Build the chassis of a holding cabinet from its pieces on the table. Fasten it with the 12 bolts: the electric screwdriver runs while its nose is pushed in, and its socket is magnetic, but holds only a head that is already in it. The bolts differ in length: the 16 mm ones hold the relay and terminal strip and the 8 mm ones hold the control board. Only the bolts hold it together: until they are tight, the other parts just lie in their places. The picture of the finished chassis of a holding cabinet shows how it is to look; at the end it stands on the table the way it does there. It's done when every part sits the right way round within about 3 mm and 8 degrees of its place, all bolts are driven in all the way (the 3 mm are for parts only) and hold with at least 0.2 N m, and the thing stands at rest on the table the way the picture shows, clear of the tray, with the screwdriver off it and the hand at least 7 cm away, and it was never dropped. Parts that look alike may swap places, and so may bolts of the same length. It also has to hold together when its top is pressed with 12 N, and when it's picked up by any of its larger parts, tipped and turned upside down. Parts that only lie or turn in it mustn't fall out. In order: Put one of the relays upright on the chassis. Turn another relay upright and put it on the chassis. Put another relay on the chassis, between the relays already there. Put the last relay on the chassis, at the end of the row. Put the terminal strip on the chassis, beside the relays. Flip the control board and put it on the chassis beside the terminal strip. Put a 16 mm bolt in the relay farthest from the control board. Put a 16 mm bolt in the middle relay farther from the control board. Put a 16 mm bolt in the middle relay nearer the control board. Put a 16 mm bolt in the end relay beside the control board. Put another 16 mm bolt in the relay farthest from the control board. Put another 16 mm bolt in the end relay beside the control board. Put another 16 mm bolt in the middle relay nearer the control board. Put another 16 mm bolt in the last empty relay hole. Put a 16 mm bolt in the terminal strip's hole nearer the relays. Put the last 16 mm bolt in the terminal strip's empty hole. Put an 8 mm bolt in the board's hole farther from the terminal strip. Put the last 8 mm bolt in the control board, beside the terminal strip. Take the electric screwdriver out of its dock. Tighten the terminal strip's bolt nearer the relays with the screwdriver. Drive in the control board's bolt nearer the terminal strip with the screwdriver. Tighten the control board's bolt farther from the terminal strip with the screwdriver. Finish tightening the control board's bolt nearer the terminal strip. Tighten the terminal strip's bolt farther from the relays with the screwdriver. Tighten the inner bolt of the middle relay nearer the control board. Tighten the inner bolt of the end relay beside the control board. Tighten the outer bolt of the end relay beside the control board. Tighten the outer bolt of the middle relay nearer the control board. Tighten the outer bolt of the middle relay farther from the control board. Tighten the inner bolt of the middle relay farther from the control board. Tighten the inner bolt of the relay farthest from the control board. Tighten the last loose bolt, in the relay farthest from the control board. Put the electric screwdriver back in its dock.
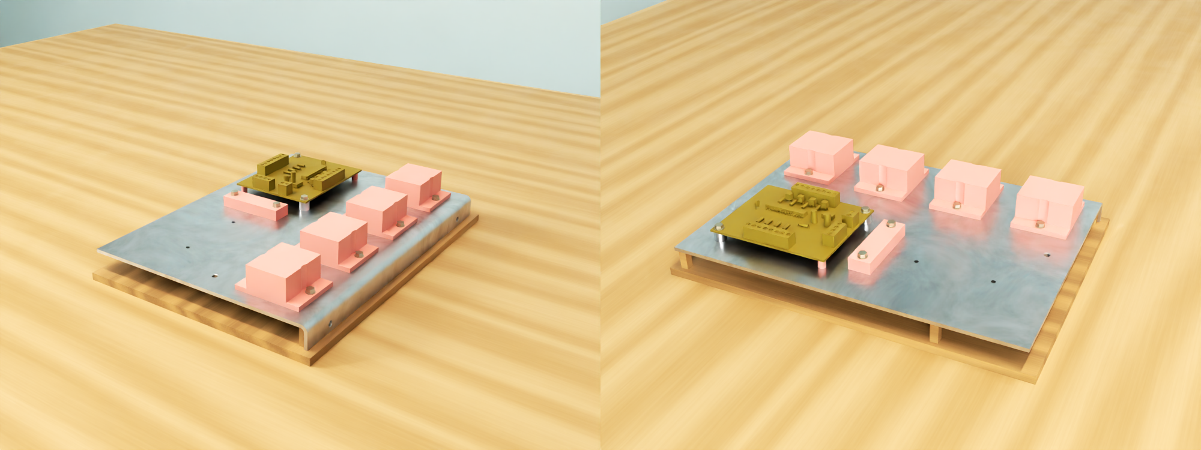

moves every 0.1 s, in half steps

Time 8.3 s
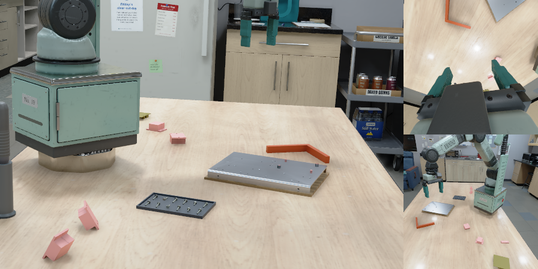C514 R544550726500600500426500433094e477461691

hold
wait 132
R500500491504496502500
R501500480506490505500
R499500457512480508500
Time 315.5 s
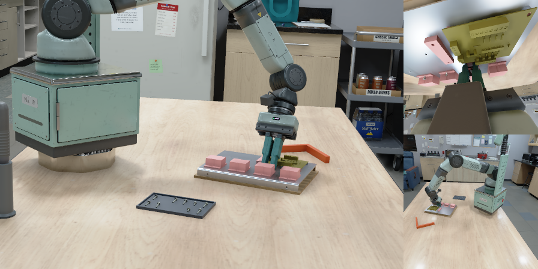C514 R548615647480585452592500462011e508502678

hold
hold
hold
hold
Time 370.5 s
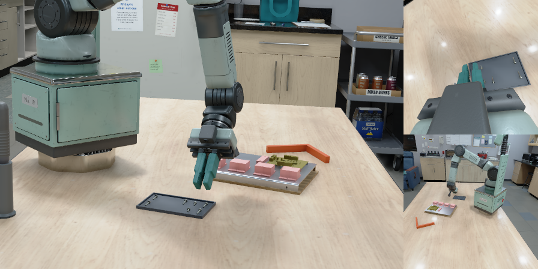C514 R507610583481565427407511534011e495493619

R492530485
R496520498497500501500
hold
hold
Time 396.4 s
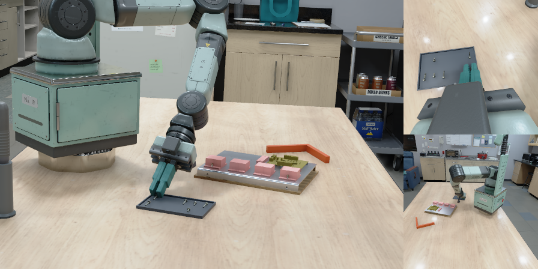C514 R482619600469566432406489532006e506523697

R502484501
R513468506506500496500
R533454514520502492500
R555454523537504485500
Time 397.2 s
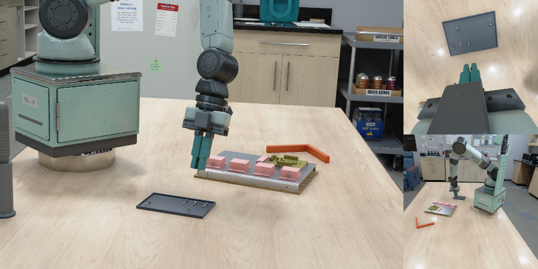C514 R508607611488597479405495532006e499479661

R605498553566506471500
R605500559564506470500
R603500563564506470500
R597502562562506471500
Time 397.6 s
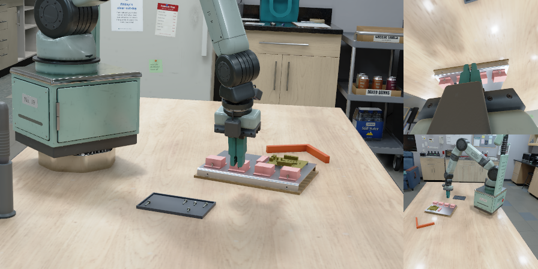C514 R530607624509596526406500535006e490477627

R581504556555504474500
R563510545544504479500
R542518532530504486500
R521524520515502492500
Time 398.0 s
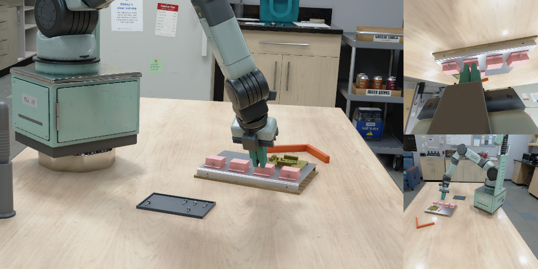C514 R542609632522584550407503537006e487490610

R506526510
R499522502
R497514501
R499508502
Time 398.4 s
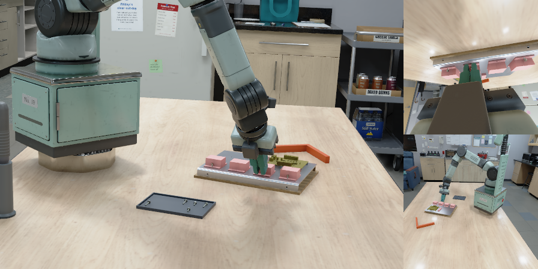C514 R542613632523583551407503537006e487494607

hold
hold
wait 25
R498502499502498501500
R498504499
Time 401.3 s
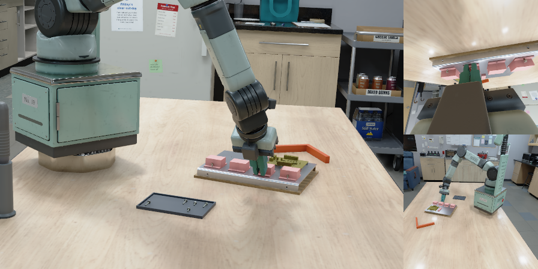C514 R542614632522583552407502537006e487495607

R500504500
R500506500
R500506500
R500506500
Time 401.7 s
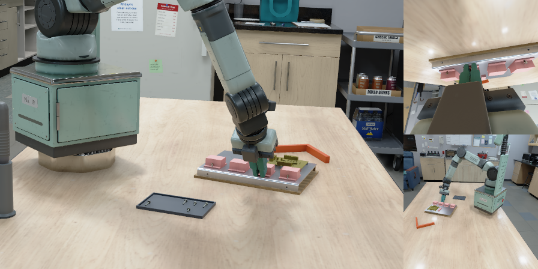C514 R542615632522582552407502537006e488496607

hold
hold
hold
hold
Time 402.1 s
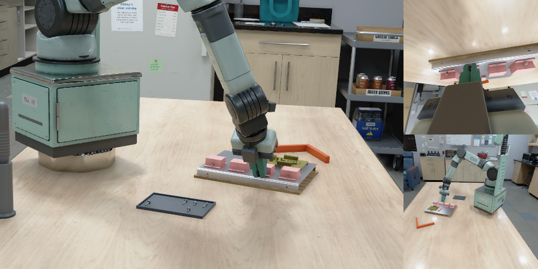C514 R542615632522582552407502537006e488497607

hold
hold
hold
hold
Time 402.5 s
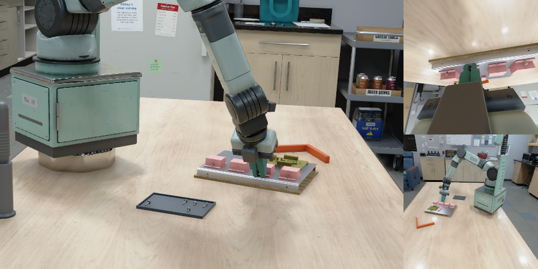C514 R542615632522582552407502537006e488497607

hold
hold
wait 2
R500504500501502498500
R500506500501504498500
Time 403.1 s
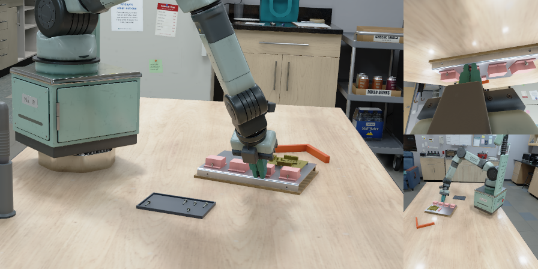C514 R542616632523582552407503538006e488497606

R500506500
R502504501500500500515
R502502501500500500505
R500500500
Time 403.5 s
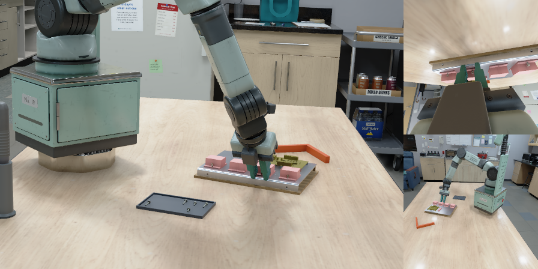C514 R542616632524582552408502538018e487498606

hold
hold
hold
hold
